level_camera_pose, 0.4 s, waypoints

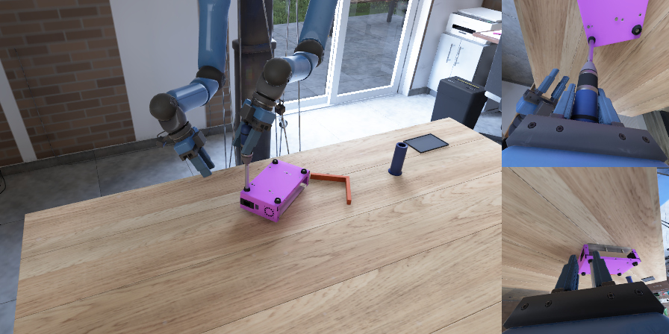R -126 651 939, 49 87 -8, 15 1 99, 28. L -21 559 919, -42 87 -27, 55 0 -84, 38. Base. Camera 1547, 0 56 83, 100 0 0
R468663485549587492515501599028 L495640480458587473555500416038 B500500500

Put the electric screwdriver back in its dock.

L495641480458587473555500416028
